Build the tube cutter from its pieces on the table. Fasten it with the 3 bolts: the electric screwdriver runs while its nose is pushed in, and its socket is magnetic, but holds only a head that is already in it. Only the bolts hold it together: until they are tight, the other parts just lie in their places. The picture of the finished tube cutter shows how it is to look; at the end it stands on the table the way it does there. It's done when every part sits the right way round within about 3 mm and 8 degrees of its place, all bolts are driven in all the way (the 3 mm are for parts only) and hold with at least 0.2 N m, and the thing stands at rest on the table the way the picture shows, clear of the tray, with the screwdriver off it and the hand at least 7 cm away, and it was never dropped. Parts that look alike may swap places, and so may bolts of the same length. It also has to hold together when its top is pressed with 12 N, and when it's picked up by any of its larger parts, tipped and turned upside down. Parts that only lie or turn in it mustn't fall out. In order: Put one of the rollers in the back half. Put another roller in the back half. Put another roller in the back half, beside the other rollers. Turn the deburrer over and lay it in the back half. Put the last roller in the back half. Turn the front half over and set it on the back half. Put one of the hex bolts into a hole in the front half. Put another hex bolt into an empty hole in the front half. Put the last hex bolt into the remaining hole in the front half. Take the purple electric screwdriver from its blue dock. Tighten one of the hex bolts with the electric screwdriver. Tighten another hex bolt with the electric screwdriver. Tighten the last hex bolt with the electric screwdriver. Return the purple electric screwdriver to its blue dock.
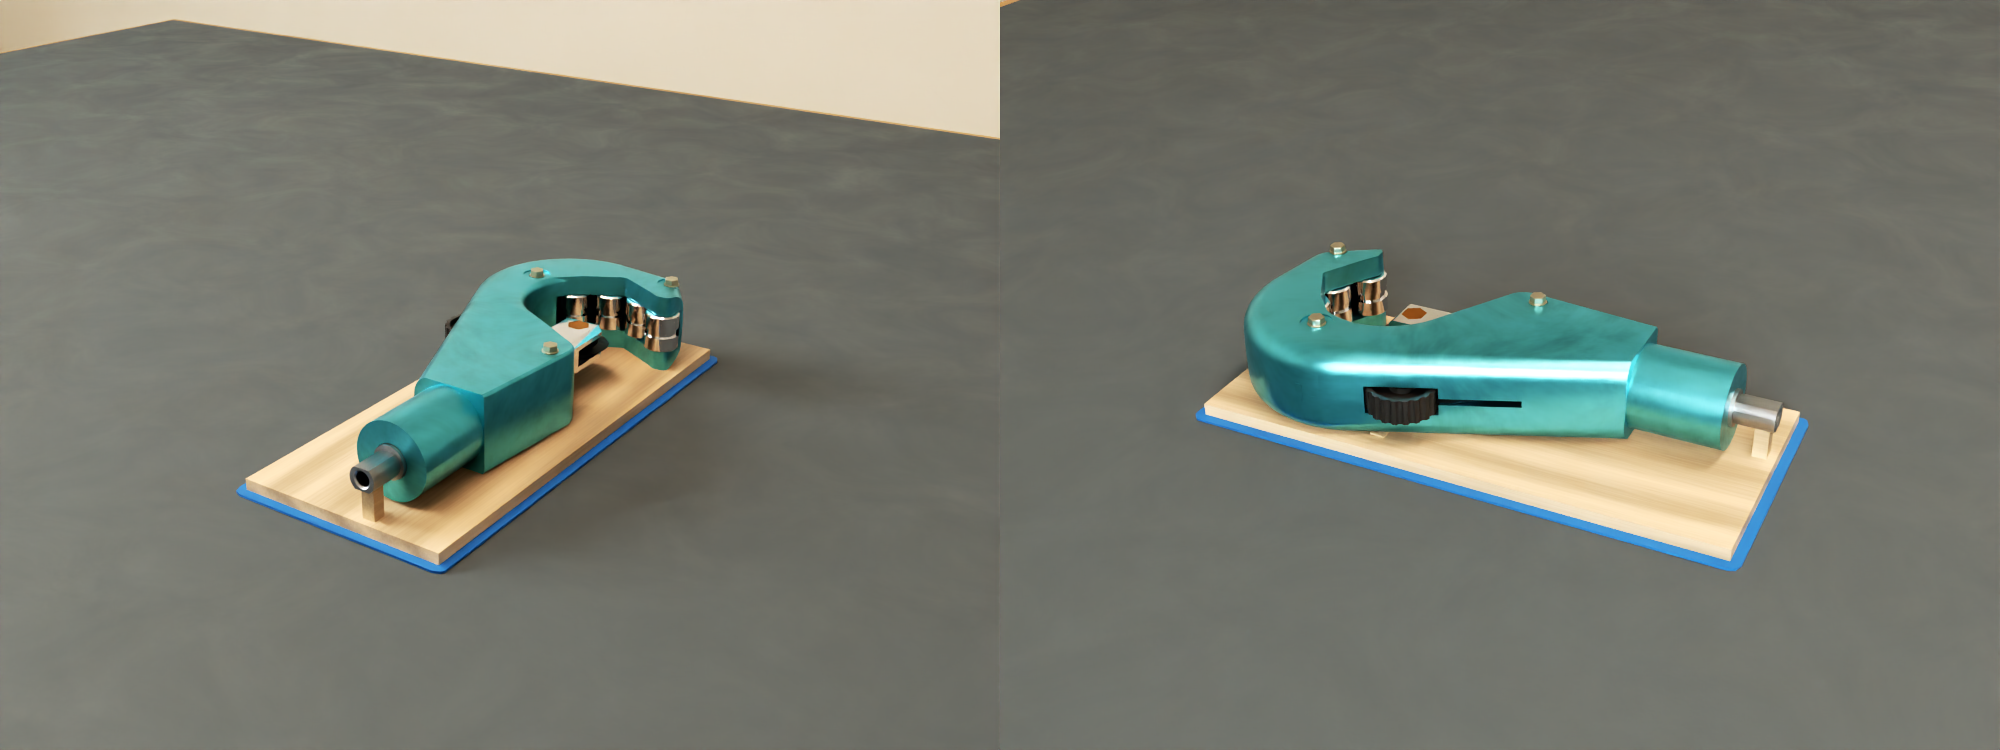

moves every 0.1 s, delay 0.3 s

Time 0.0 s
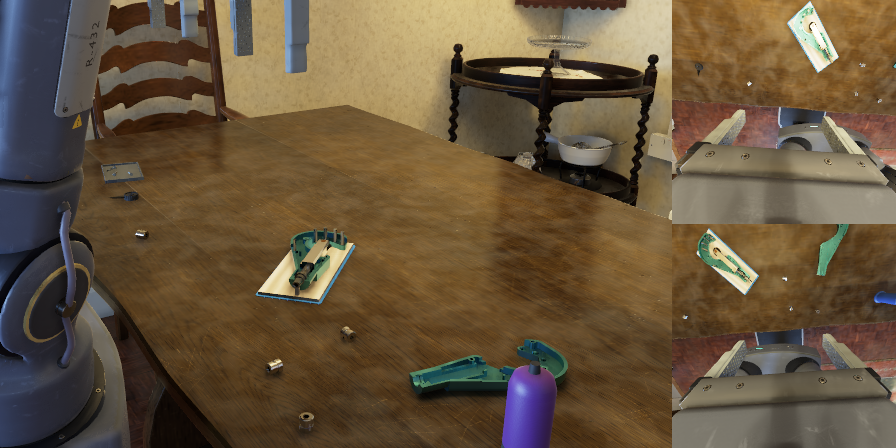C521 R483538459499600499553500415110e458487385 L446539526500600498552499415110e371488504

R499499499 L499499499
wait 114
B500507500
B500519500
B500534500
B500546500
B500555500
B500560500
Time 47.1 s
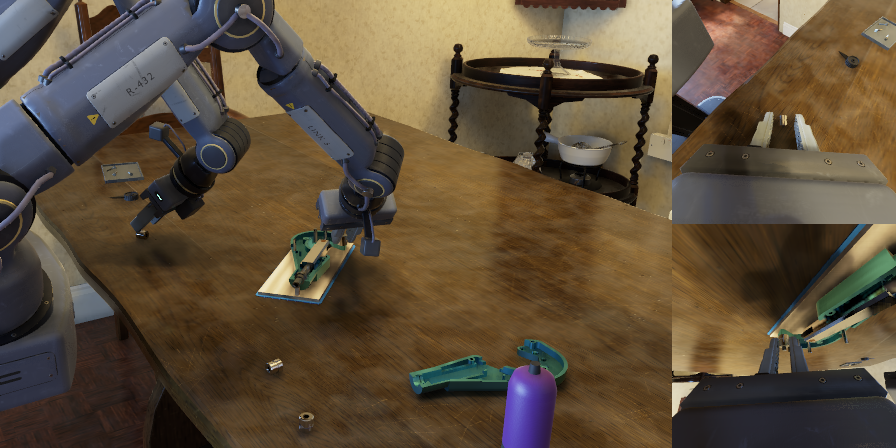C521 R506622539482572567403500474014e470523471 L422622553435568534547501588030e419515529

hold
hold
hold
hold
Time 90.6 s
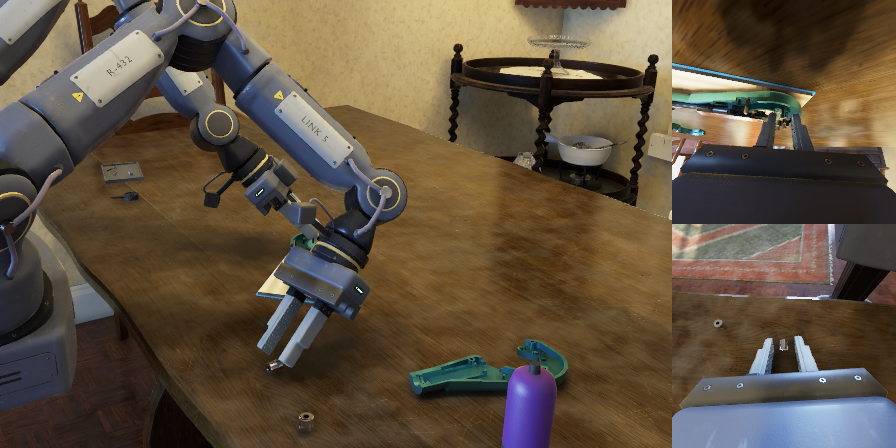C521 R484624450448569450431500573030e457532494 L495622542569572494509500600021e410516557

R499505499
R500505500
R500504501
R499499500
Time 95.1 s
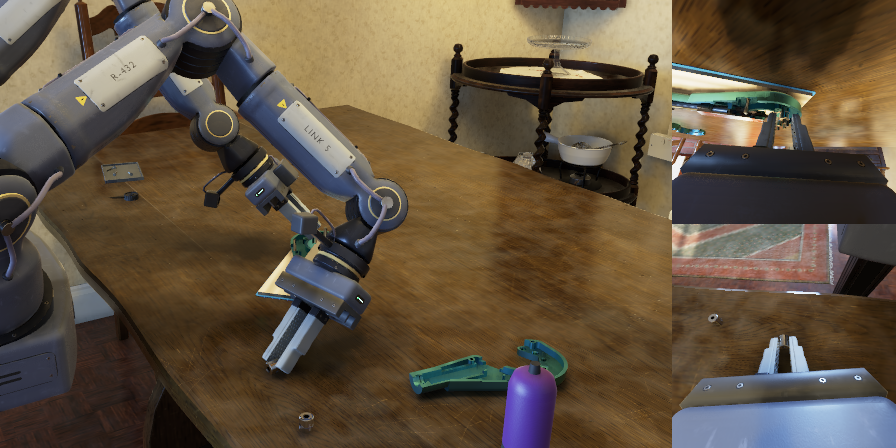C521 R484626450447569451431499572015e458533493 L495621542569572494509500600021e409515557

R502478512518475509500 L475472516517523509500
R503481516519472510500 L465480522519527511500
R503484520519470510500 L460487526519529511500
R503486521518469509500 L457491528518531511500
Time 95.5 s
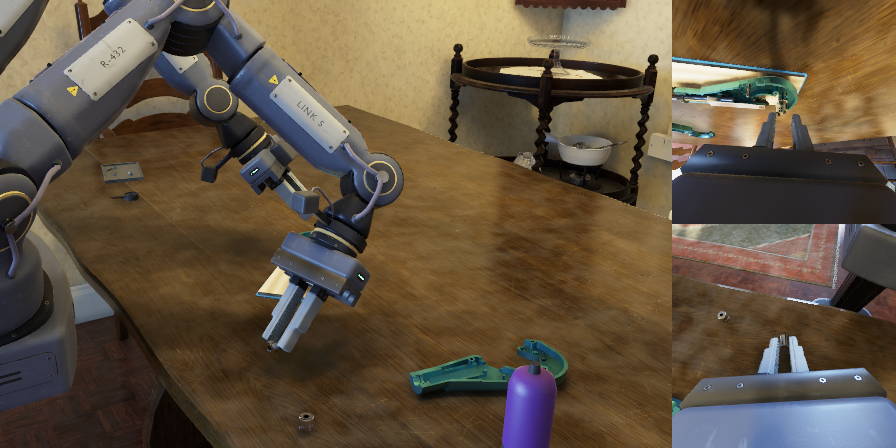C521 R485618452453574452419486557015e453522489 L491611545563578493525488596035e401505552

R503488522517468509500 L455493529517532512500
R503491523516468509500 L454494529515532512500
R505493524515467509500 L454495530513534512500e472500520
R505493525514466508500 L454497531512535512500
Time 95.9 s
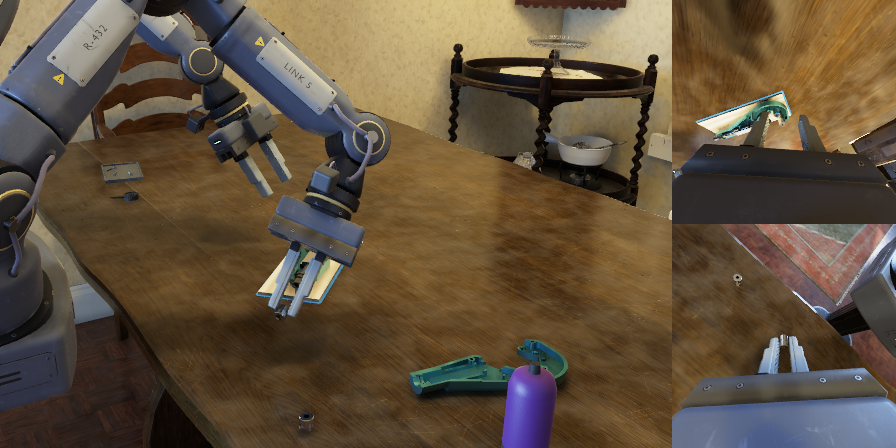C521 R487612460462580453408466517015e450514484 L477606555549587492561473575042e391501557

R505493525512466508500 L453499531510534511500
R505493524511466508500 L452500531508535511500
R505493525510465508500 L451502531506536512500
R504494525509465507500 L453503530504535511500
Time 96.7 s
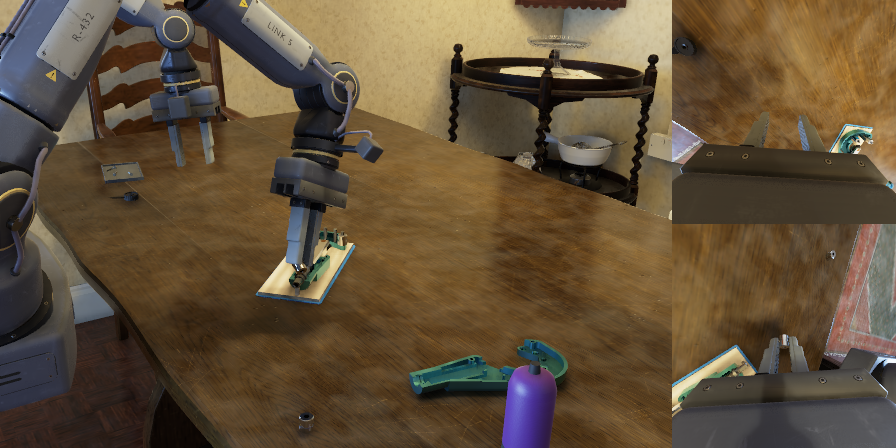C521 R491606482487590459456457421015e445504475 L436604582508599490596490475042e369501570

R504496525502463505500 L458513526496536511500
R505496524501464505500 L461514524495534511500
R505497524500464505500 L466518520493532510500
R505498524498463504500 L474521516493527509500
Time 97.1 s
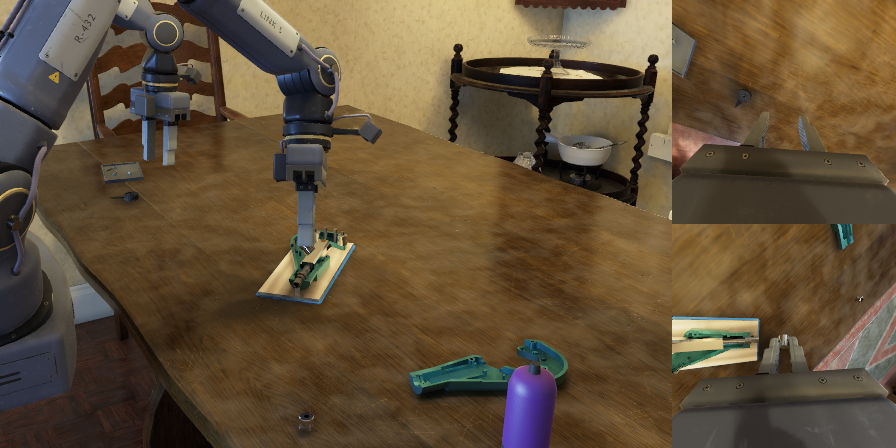C521 R493605492499592461502461408015e445503475 L420608593490599489575500434042e367503574

R505497525497463504500 L483524509494521507500
R505497526496463504500 L491523504496514504500
R505498526495463503500 L497517500
R504498526493463503500 L499511499
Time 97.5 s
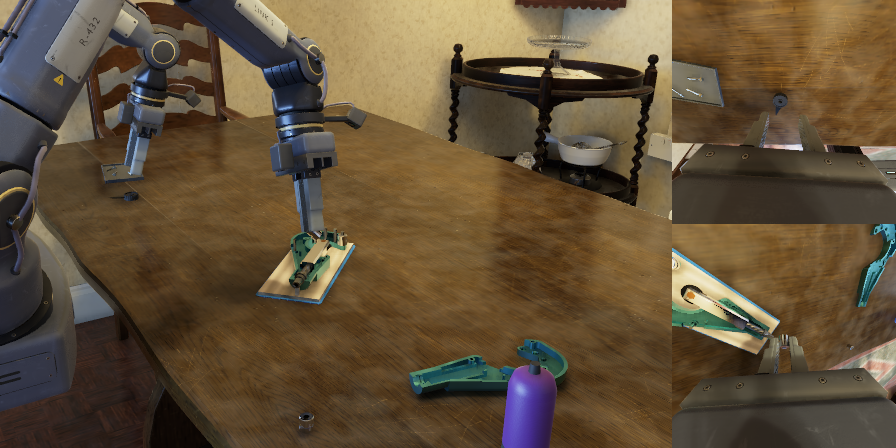C521 R495604504515592464556462426015e445504476 L405617603470595489534500406042e369511583

R504498524492464502500 L500504499501500500500
R504499524491464502500
R504500524489464502500
R504500525488464501500
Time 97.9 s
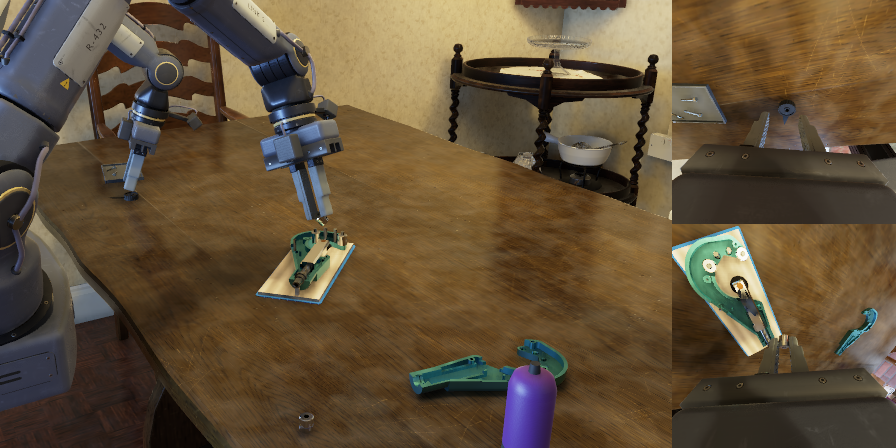C521 R497603515529590467587461469015e445506479 L404624604467594489526498404042e371515585

R503502524487465500500
R503503523486466500500
R504505523484465500500
R505506522483466500500
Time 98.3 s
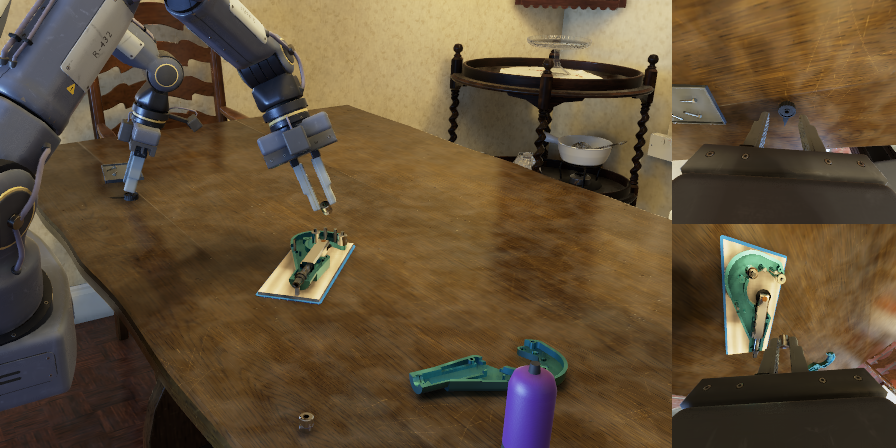C521 R499603526542586471590463522015e445510484 L404624604467594490526499403042e371514585

R505507521483468499500
R504508519482469499500
R503511516482471498500
R503514511484475498500
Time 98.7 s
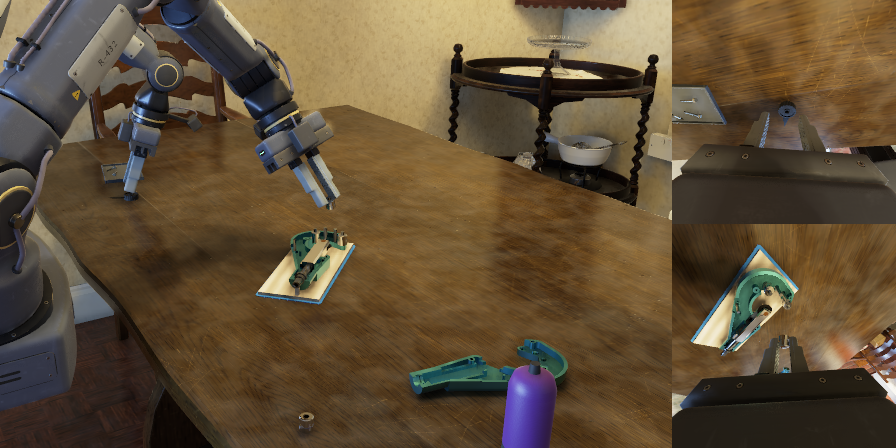C521 R501606535555580476567475570015e444515490 L404624604467594490526499403042e371514585

R502516506487481499500
R501516502491488499500
R500514500496494499500
R500509499
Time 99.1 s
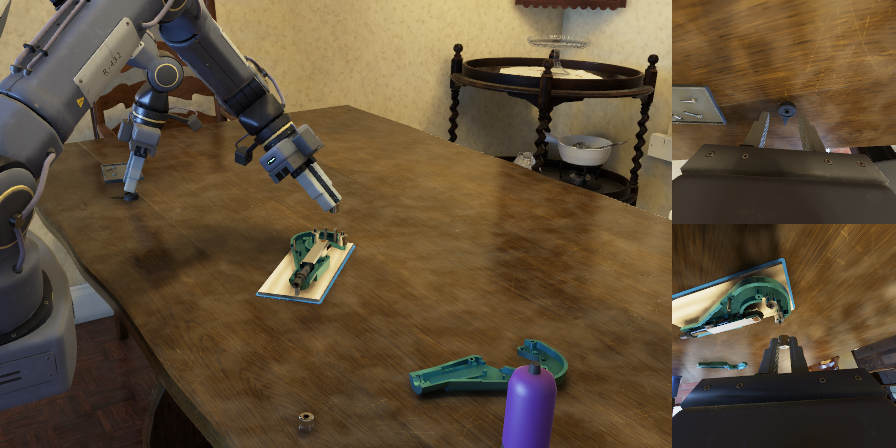C521 R502611542565573480534495594015e444520495 L404624604467594490526499403042e371514585

hold
hold
hold
hold
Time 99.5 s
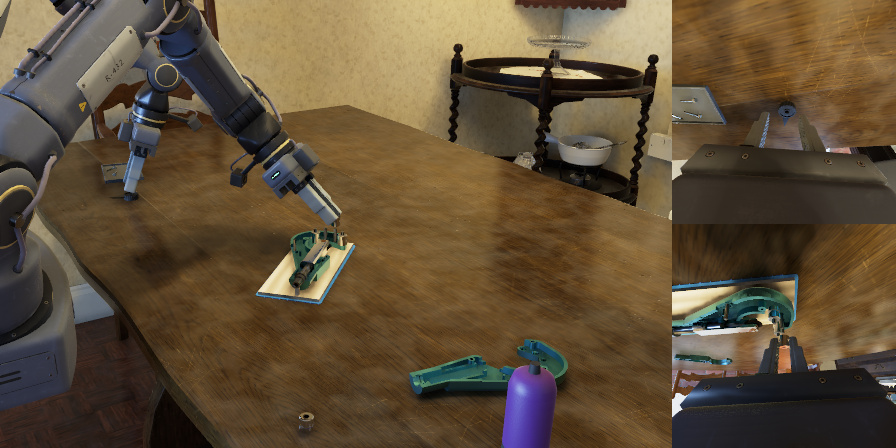C521 R503616542568571481526500597015e444523497 L404624604467594490526499403042e371514585

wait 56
R500500499
R500501499500500501500
R499503498
R499504498
R500505498
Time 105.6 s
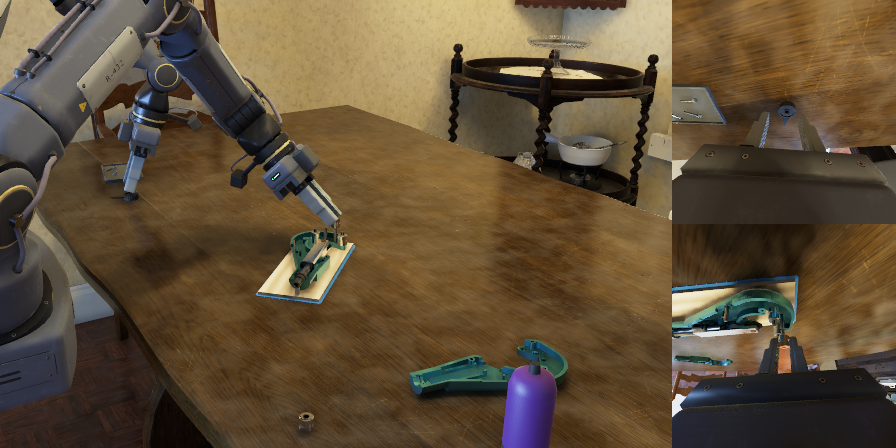C521 R503616542567571481526500596014e444523497 L404624604467594490526499403042e371514585

R500504499
R500504498
R500504498
R500504498
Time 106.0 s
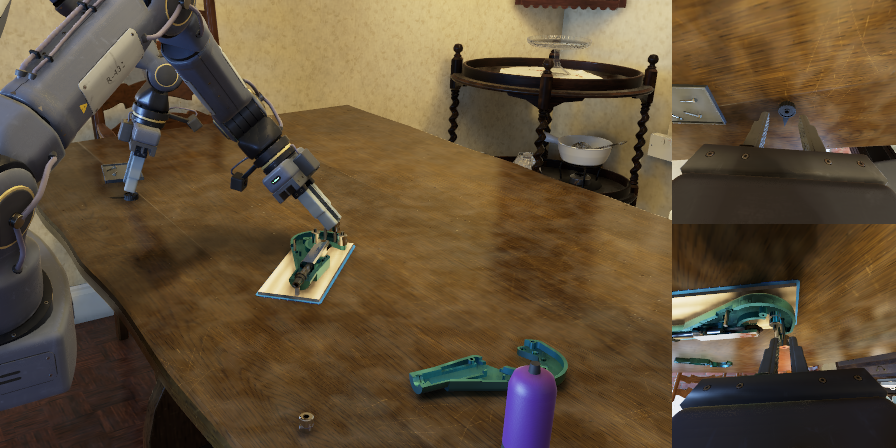C521 R503618542567572481526501596014e444524498 L404624604467594490526499403042e371514585

R500504498
R500504498
R500503499
R500501498500500500500
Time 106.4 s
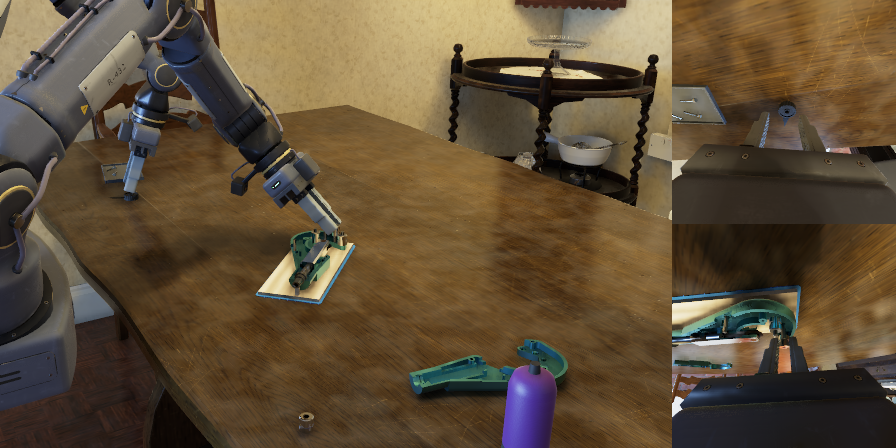C521 R503620542567572482526500596014e444525498 L404624604467594490526499404042e371514585

hold
hold
hold
R500499498500500500515
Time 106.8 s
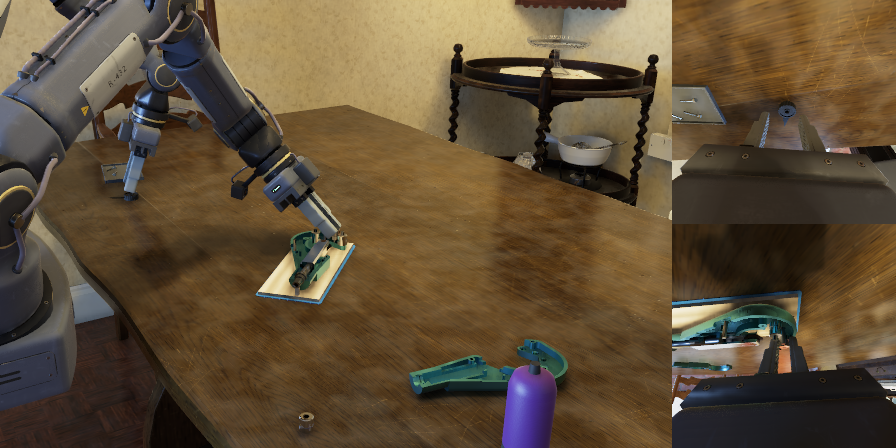C521 R503621542567572482526500597014e445525498 L404624604467594490526499404042e371514585

R500499498500500500507
hold
R500499499
hold
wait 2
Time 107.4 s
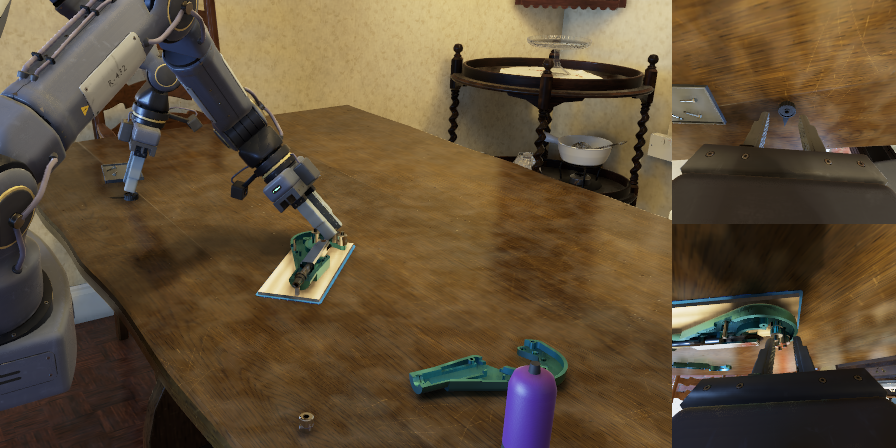C521 R503621542567572482526500597029e445525498 L404624604467594490526499403042e371514585

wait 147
L499501497
L499503495500501500500
L499506496
L500507498
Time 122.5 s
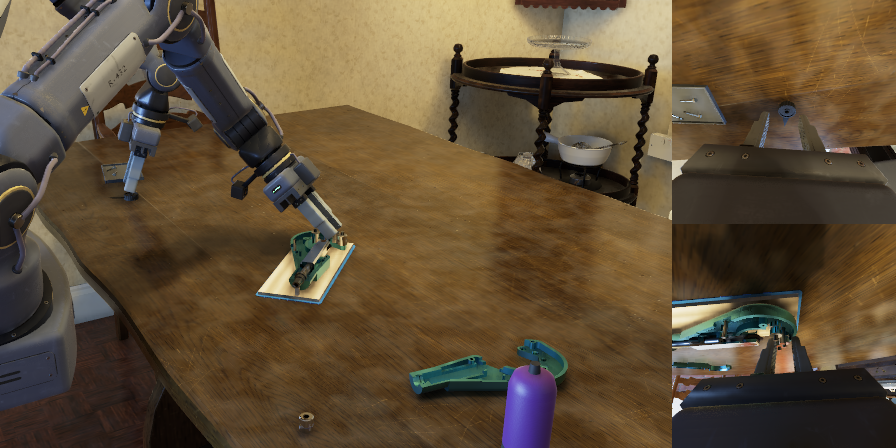C521 R503621542567572482526500597021e445525498 L404624604467594490526499404042e371514585

L500506499
L500504499
hold
hold
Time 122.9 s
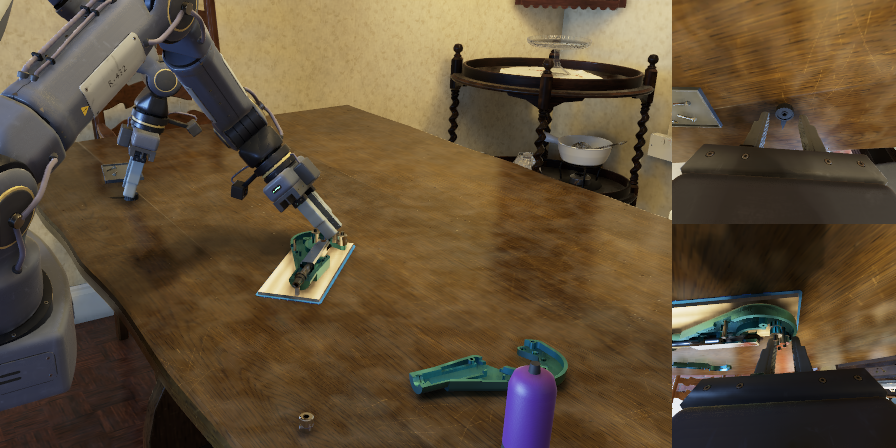C521 R503621542567572482526500597021e445525498 L404626603466594490525499403042e372515585

L500499499500500500460
L500499499500500500460
L500499499500500500460
L500499499500500500460
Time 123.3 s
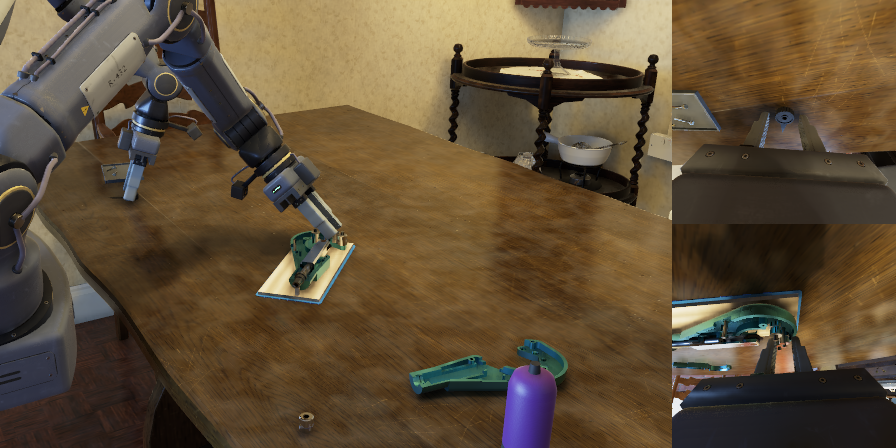C521 R503621542567572482526500597021e445525498 L404627603467594490525499403042e372516586

hold
hold
hold
hold
hold
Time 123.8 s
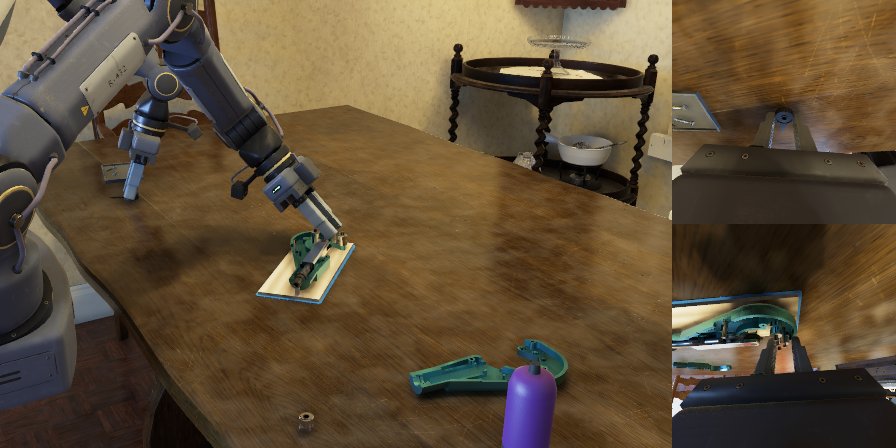C521 R503621542567572482526500597021e445525498 L404627603466594490525499403026e372516586

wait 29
R499496499 L499496499
R499490499 L499491499
R498480498503501501516 L501481497499496498500
R496470496509504505500 L504470493497487496500
R492462491517507510500 L508464488495478493500
R489456484524511515500 L512464481492471492500
R484456479527514518500 L515466474488468493500
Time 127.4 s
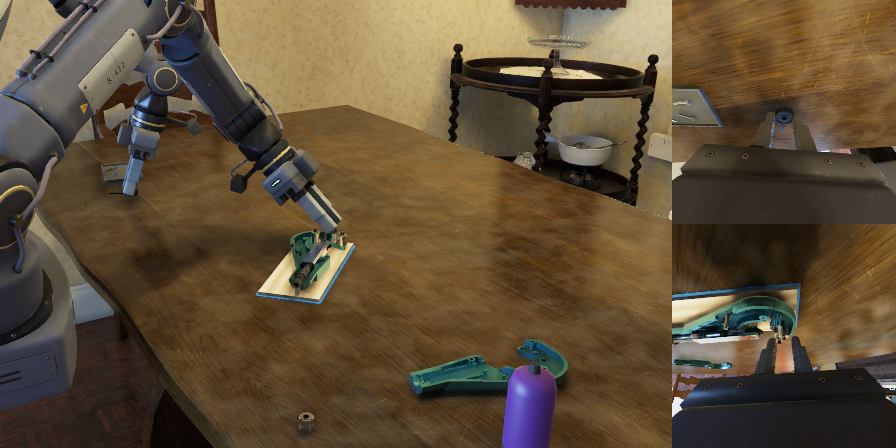C521 R502616542566573483527498596021e445520494 L404622602469594487529497404026e369512583

R481458476527516520500 L517468471486467494500e483492495
R478461475526516522500 L518471468484467496500
R477462475525516524500 L518473467482468498500
R477463475524517526500 L519473466480469500500
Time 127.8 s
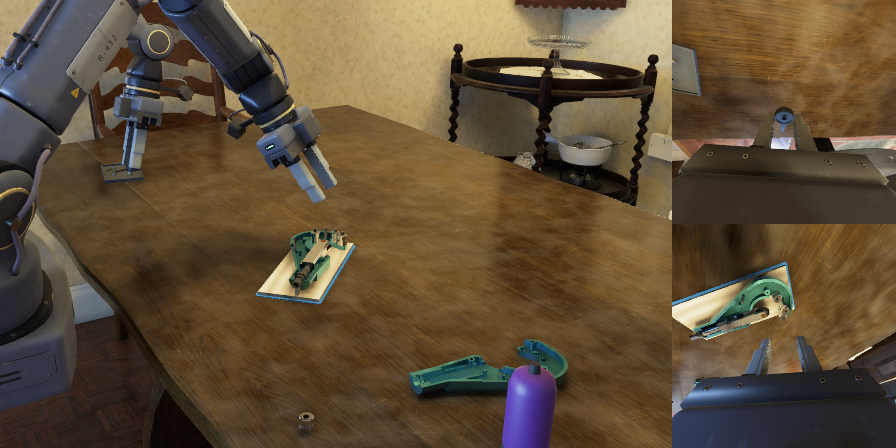C521 R497599535547588502545474585037e448502469 L410608594487593466564481426026e361507579

R478463475523517527500 L519473467479470501500
R478463474521517528500 L519474467477471503500
R477464475519516529500 L519474467475473505500
R475465476517516531500 L520474466473475507500
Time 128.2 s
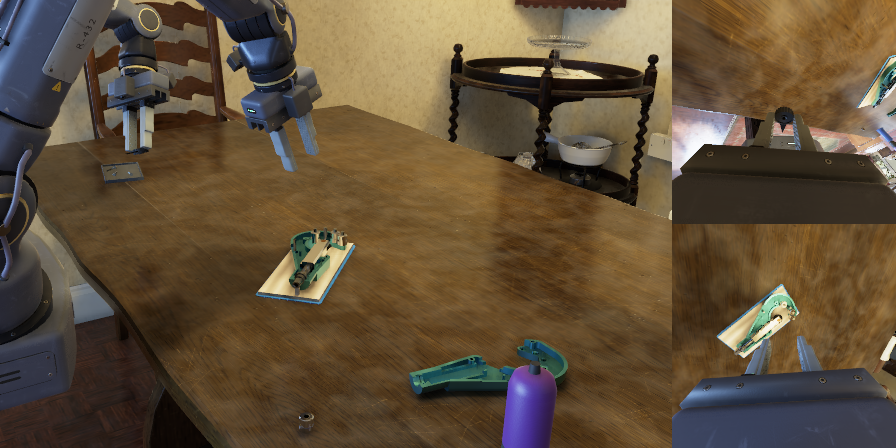C521 R487583526520594527573467560037e448494441 L417597581510581442589467468026e357504577

R474466476516515532500 L521474466473477508500
R474466477515514533500 L520474466471479508500
R473467479514512534500 L519474467470481509500
R473469482513511535500 L518474468469484510500
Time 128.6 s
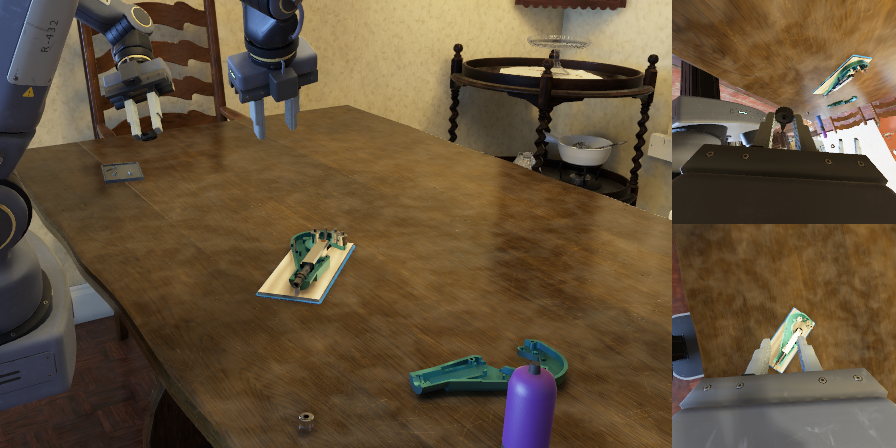C521 R479570517496588547592485537037e443492426 L424587569527562426595470509026e355504577

R473470485512510536500 L518472467468486511500
R473476492510508535500 L519472467467489512500
R473482500509506534500 L520472467467492512500e507510510
R476492509507504527500 L519473467467495512500
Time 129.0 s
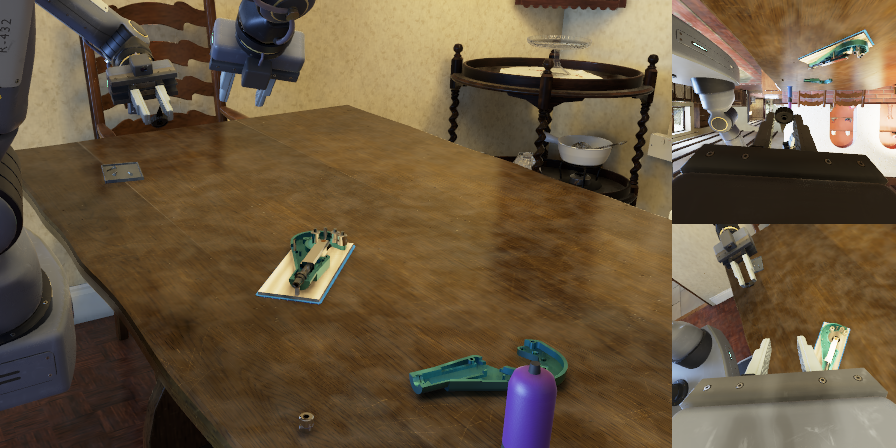C521 R468557508470568567595524519037e435491416 L432577556542533415590496543026e356504577

R479500517504502517500 L519472466466496512500
R484505518502500507500 L519473467467499511500
R489505513 L518476469470501510500
R494503507500500501500 L516479471475503508500
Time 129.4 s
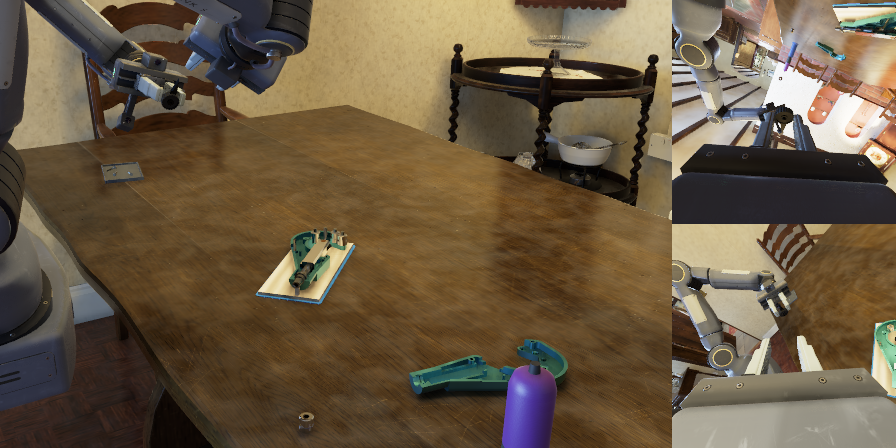C521 R457550509451538579576563516037e436491415 L441564540550496413580539545026e360509582

L514485475482502505500
R499500500 L511490480489502503500
L507493486495501501500
L503496492
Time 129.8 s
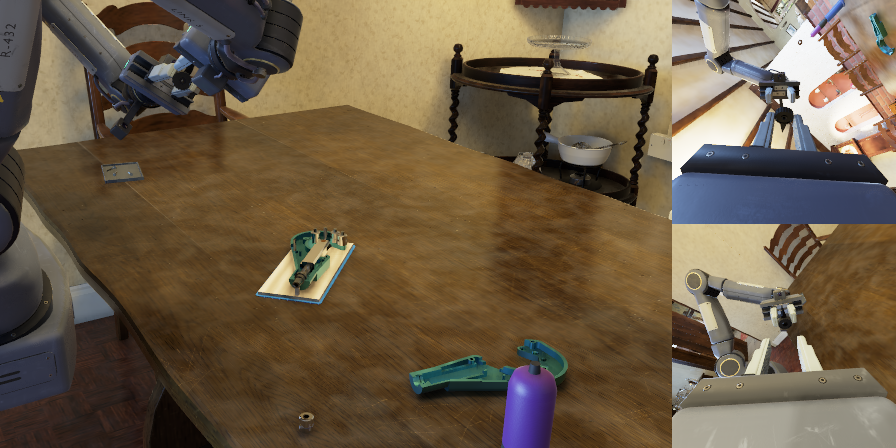C521 R453551514450535579573566517037e439492417 L448555529551471419574562524026e367513585

L500498496
hold
hold
hold
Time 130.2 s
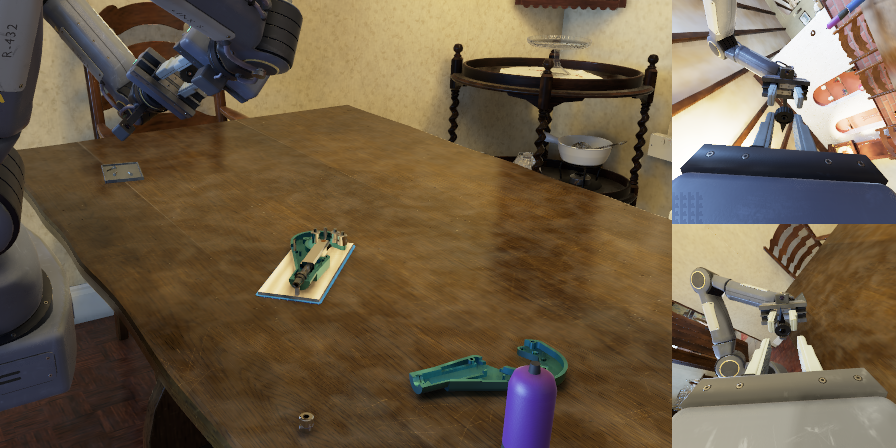C521 R453552514450535579573566517037e439492417 L451552522550465421573567517026e371516586

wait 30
R498499501
R498499503
R497500505
R497500505
R496500505
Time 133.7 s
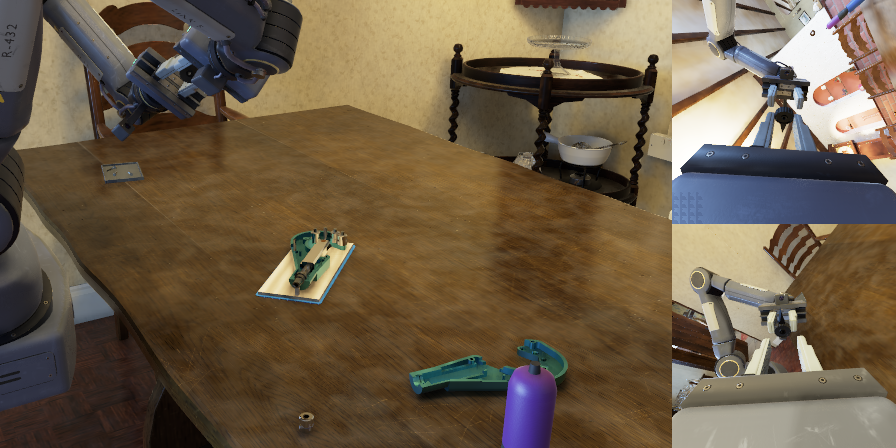C521 R453551515450535579573566517037e439492417 L451552522550465421573566517026e371515586

R497500504
R497501504
R497501504
R496501504
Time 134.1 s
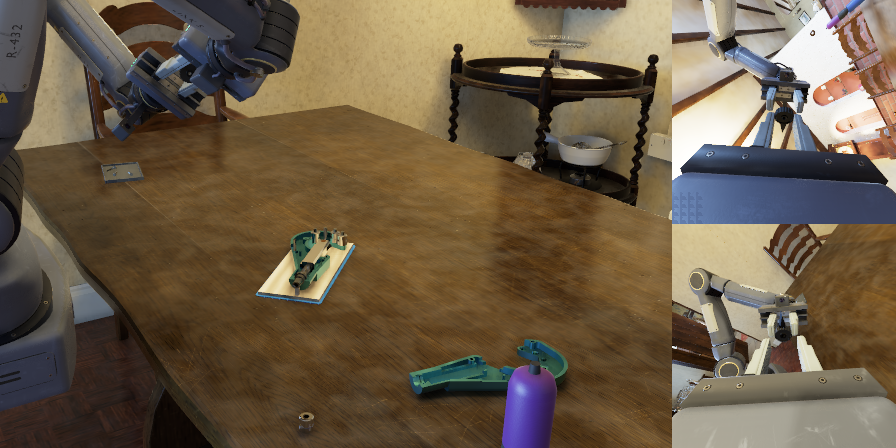C521 R452552517450535579573566517037e440492418 L451552522550465421573566517026e371515586

R496501503
R496502503
R496502503
R496502504
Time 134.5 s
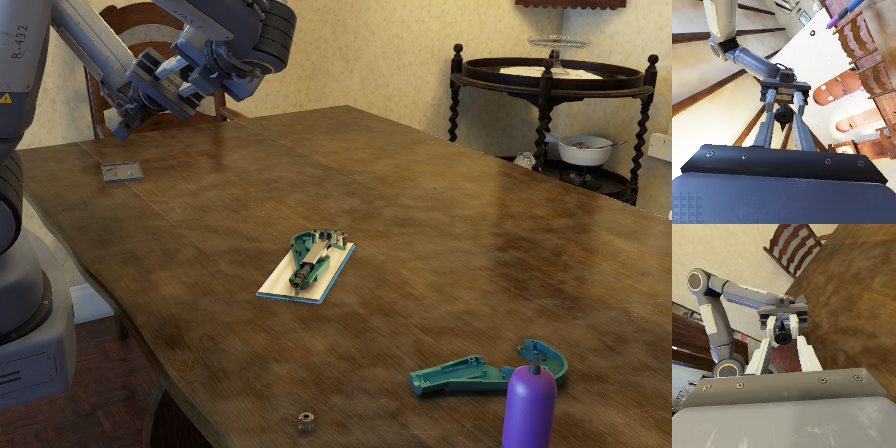C521 R451552519450535579573566517037e441492418 L451552522550465421573566517026e371515586

R497501504
R498501502
R499499499
hold
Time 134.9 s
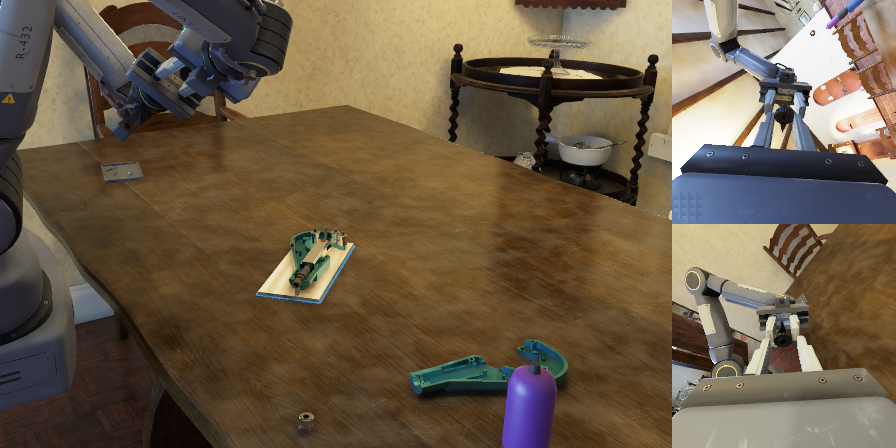C521 R450553521450535579573566517037e442493419 L451552522550465421573566517026e371515586

hold
hold
hold
hold
